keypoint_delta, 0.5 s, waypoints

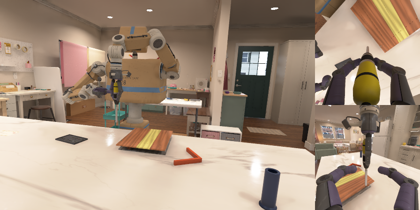R -272 111 1064, 65 0 -76, -76 1 -65, 46, tips 0 -32 130, 0 31 131. L -215 128 997, -1 100 1, 65 1 -76, 24, tips 0 21 145, 0 -20 146. Base. Camera 378, 1 16 99, 100 -4 0

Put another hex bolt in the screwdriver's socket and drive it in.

R517500484496501497503500503t500500501i500500500 L500499500491500511510501489t500478491i500531485
